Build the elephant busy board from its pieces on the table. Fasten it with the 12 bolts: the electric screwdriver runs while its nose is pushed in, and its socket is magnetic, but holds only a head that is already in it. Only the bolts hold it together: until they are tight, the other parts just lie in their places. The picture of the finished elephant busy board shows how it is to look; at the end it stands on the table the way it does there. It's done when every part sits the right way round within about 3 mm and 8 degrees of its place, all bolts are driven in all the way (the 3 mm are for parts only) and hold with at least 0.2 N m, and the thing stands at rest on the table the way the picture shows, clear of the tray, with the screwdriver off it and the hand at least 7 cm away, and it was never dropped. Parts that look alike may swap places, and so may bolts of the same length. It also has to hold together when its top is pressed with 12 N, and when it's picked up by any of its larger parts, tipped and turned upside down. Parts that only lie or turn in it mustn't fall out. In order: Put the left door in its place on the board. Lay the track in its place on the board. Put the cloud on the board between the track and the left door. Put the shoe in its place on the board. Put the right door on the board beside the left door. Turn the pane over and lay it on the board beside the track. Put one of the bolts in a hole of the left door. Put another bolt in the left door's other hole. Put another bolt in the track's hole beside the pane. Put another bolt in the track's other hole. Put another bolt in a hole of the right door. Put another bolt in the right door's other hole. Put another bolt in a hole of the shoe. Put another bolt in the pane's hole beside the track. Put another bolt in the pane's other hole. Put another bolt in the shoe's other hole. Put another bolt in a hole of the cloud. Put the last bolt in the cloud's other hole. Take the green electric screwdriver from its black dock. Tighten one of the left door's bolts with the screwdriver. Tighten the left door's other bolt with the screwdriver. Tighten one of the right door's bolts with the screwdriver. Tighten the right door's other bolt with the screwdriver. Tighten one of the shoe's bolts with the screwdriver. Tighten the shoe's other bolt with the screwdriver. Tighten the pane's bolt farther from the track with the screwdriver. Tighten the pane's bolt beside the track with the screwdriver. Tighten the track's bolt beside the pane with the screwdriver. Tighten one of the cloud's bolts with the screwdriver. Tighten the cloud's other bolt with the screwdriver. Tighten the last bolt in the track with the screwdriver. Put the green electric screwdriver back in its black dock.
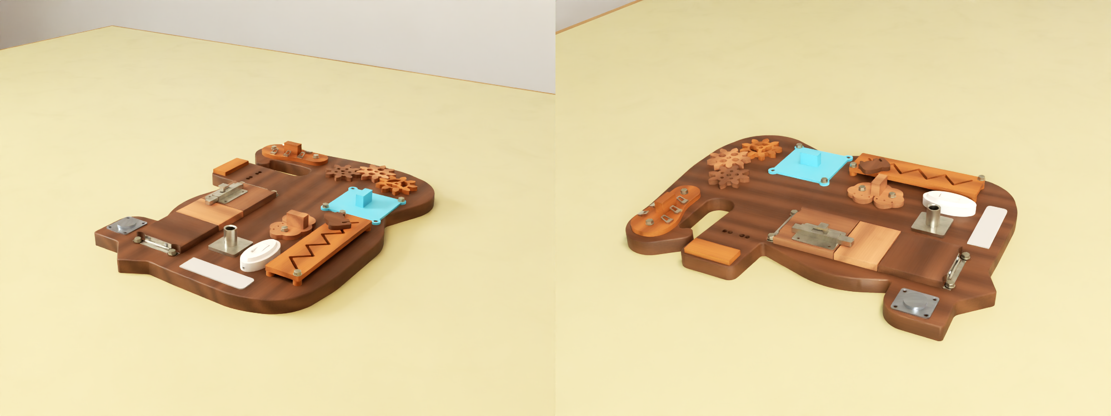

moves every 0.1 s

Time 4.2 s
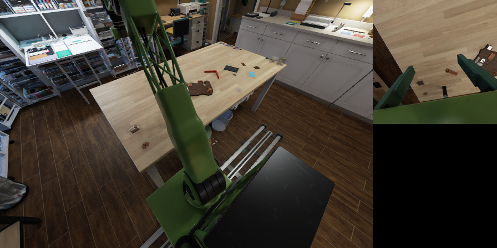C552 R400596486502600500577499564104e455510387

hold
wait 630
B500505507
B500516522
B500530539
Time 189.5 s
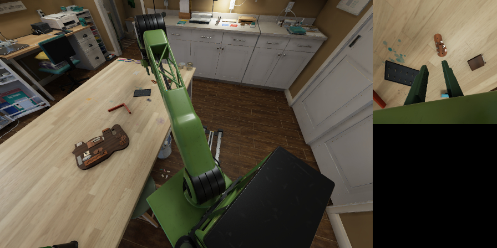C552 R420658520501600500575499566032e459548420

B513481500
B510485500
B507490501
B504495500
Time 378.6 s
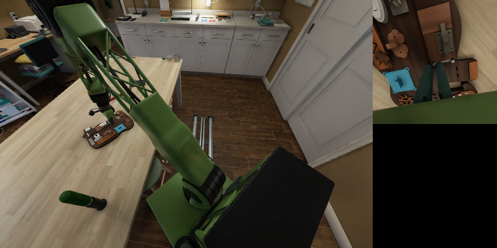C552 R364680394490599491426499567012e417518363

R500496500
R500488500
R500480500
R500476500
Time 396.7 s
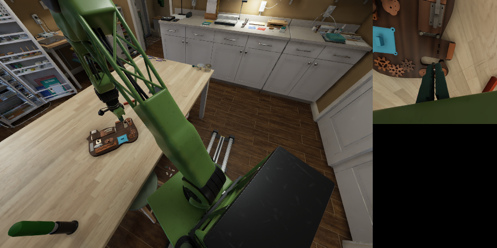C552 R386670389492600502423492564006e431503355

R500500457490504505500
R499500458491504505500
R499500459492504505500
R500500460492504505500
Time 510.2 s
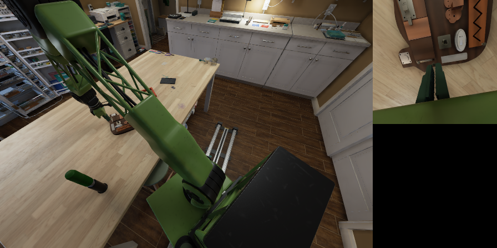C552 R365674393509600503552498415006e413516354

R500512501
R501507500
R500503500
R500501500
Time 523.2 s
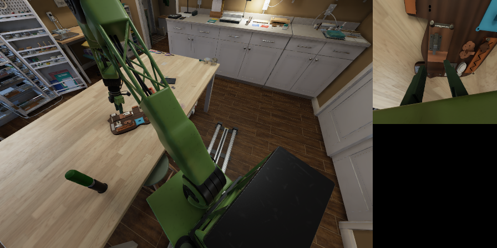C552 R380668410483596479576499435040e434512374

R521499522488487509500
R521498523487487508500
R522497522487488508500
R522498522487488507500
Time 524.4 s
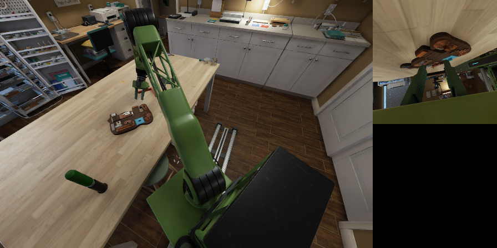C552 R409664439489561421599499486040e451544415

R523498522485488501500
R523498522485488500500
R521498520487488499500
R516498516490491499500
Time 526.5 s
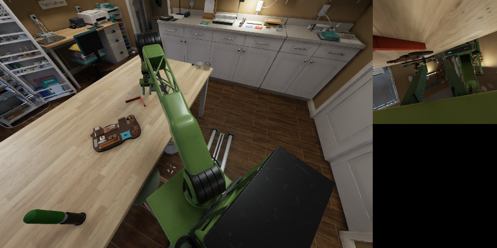C552 R422663452509536407600499509040e452566429

B527443490
B526448491
B524455492
B519463494
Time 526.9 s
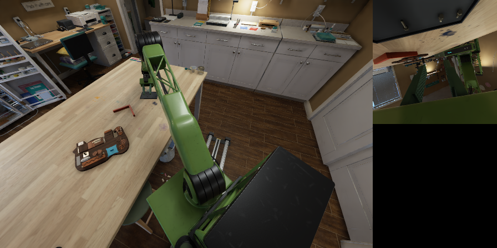C552 R422663452509536407600499509040e452566429

B514472495
B509484497
hold
hold
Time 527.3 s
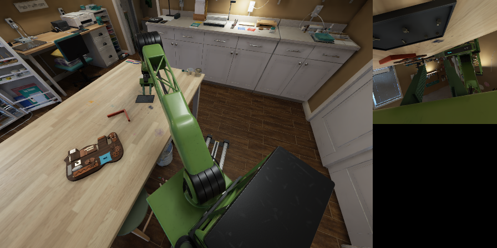C552 R422663452509536407600499509040e452566429

hold
hold
hold
hold
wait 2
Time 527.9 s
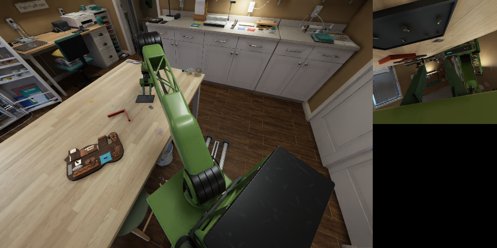C552 R422663452509536407600499509040e452566429

hold
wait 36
R499506500500500500472
R499518500
R499527500
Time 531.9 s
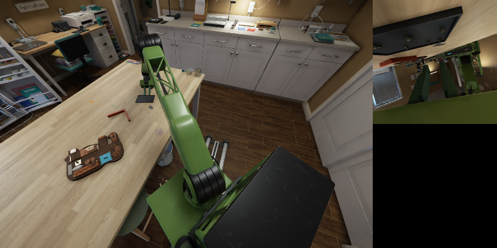C552 R422668452509536407600499509017e451568430

R500527500
R500521499
R500515499
R500509500
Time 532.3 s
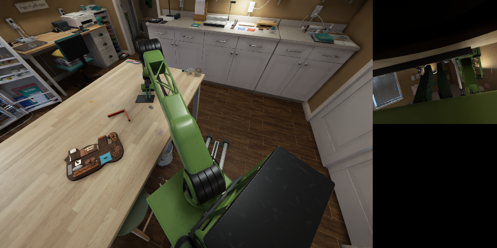C552 R422675452509536407600499509012e450574432

R500506501
R500504500
R500502500
hold
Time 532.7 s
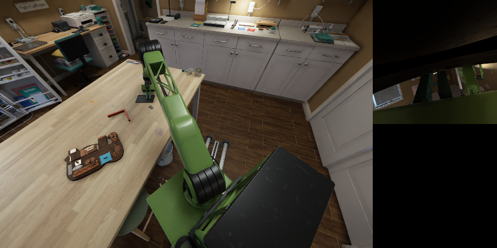C552 R422677452509536407600499509012e450576432

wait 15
R501500499
hold
hold
R500501500
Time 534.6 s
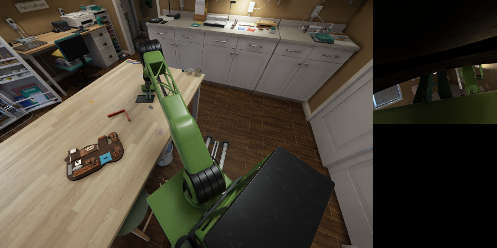C552 R422677452509536407600499509012e450576432

hold
hold
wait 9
R500500500500501500488
hold
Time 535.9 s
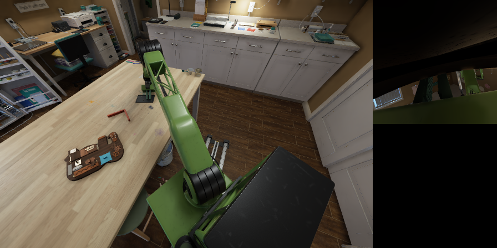C552 R422677452508536407600499509011e450576433

hold
hold
hold
hold
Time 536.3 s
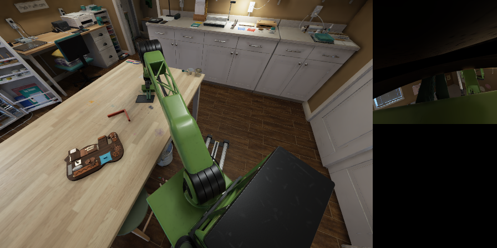C552 R422677452508536407600499509006e450576433

hold
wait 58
R500492500
R500479499500499500500
R499473496502496500500
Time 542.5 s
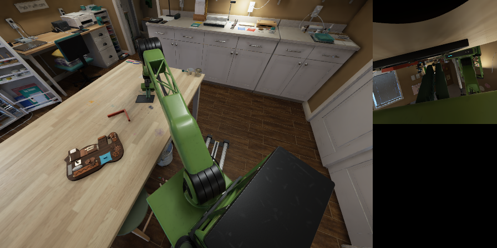C552 R422672451509537407600499510006e450573432

R496478492504490500500
R494487487506483501500
R494495485507478502500
R494499483508477503500
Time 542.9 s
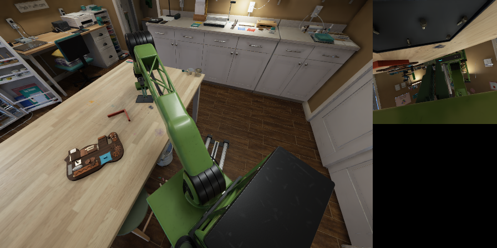C552 R420667446531545416594500534006e443564423

R493502483508476503500
R492501482508476504500
R491501483508476505500
R491500483507476505500
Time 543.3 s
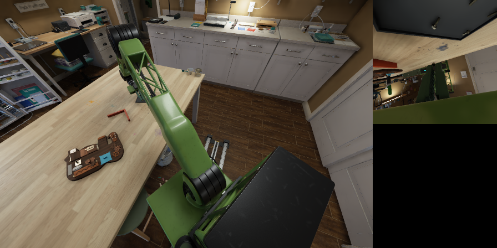C552 R416668439554556437577499564006e431554411

R491500483507476506500
R491501484506476507500
R491500484506477507500
R490501484505477507500
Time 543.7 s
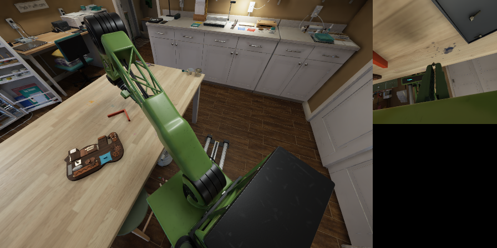C552 R412668434565565460554499584006e422543397

R490500483504476508500
R490500483503476509500
R489500483503477509500
R489500484502477509500
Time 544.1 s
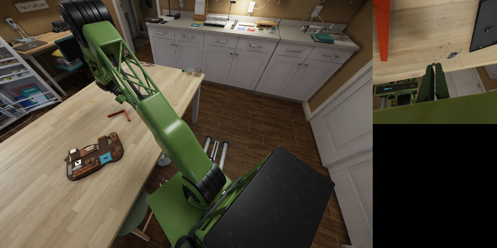C552 R407668426565575489517499599006e418532382

R489500483501477508500
R489500483500477509500
R488500483500477509500
R488500483499477509500
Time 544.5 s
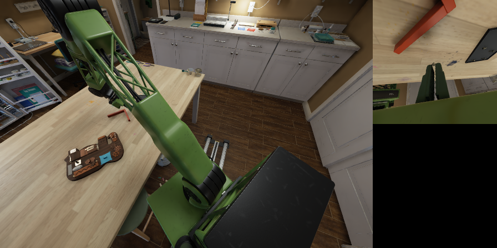C552 R401668419555583511483499598006e417522370

R487501481498476509500
R489501481497476508500
R488500482496477508500
R488501482496477508500
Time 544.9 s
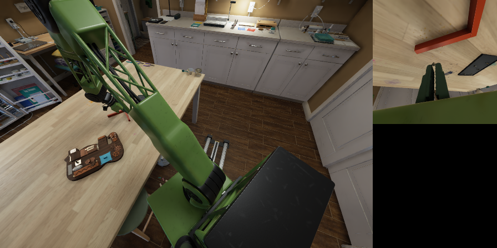C552 R396669411539589523450499586006e419514360

R488501482495477508500
R488501480494477507500
R488502481494477506500
R488501480494477506500
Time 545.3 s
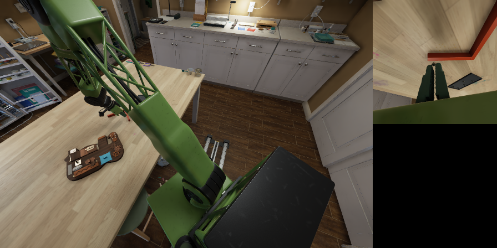C552 R390669402521594527423499564006e421508354

R488501480493477505500
R488501480492477505500
R488501480492477504500
R489501480492477503500
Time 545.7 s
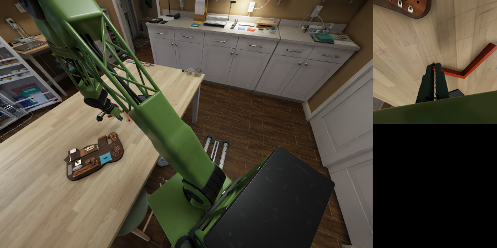C552 R385670394508597522408499538006e424505350

R489501480492478503500
R491501481492480502500
R492501482492480501500
R491501482492480500500
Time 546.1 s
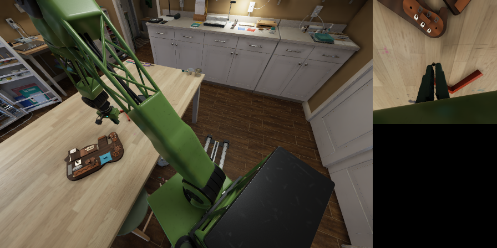C552 R380670385500599511400499504006e424504349

R491500482492479500500
R491501481492478499500
R491501480491478499500
R490501479491477498500
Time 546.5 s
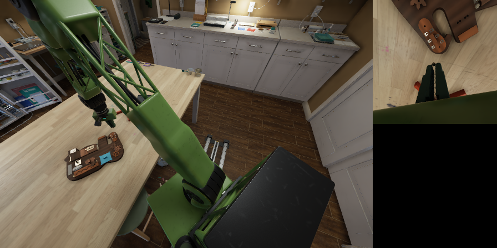C552 R376671376500600498404499473006e422505348

R491501480492477497500
R492501481493479497500
R494505488495485498500
R497510494497492499500
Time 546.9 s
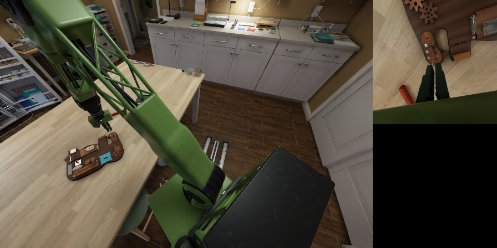C552 R373672369505599490414499449006e418507346

R499510498
R500505500
R500501500
hold
hold
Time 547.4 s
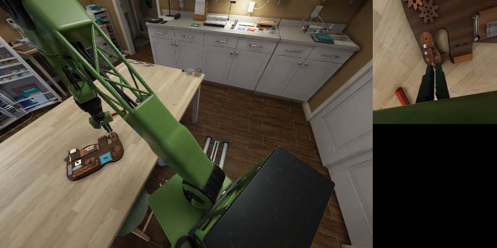C552 R373674369505599490415499448006e416509347

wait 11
R500501500
R500503500
R500505501500500499500
R500505501
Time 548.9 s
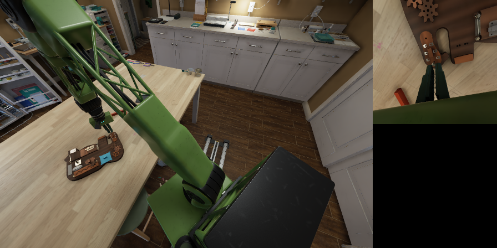C552 R373676369506599490415500448006e415510348

R500505500
R500503500
R500502500
R500501500
hold
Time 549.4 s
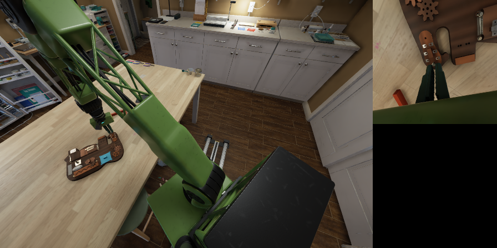C552 R373677369506599490415500448006e414511348

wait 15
R500501500
hold
R499501500
R500501500
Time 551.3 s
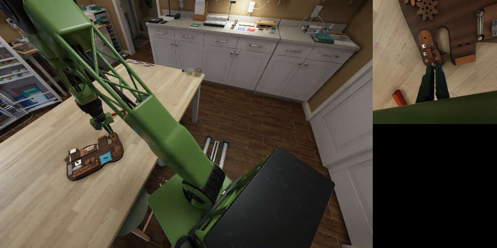C552 R373677369506599490415500448006e414511348

hold
R500501501
R500502500
R500503500
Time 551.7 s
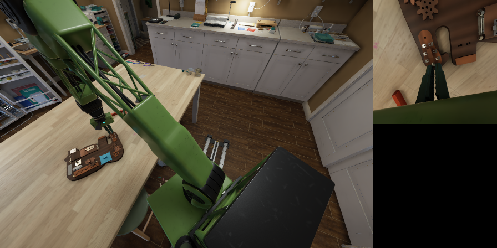C552 R373678369506599490415500448006e414512349

R500500500
hold
hold
hold
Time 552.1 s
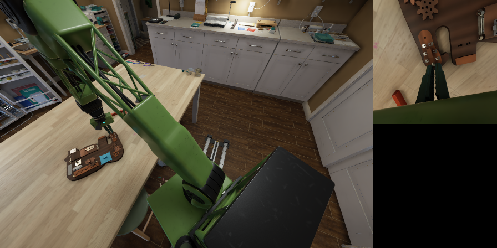C552 R373678369506599490415500448006e414512349

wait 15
R499500500
hold
hold
hold
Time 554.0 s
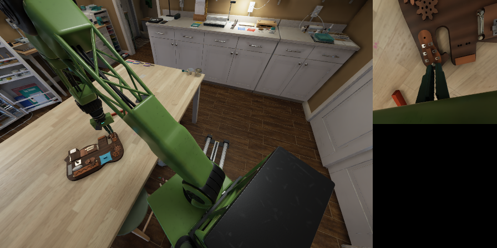C552 R373678369506599490415500448006e414512349

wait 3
R500501500
R500502500
R500503500
R500503500
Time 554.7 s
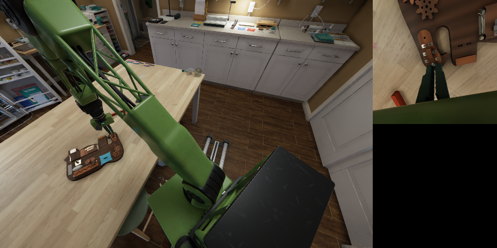C552 R373679369506599490415500448006e413512349

R500502500
hold
R500501500
R500501500
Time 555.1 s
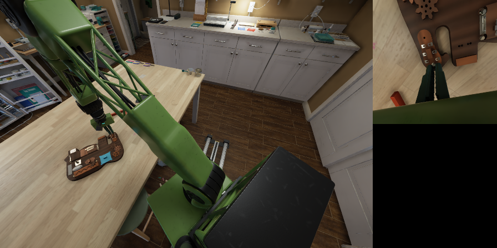C552 R373679369506599490415500448006e413512349

hold
hold
hold
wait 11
R500500500500500500514
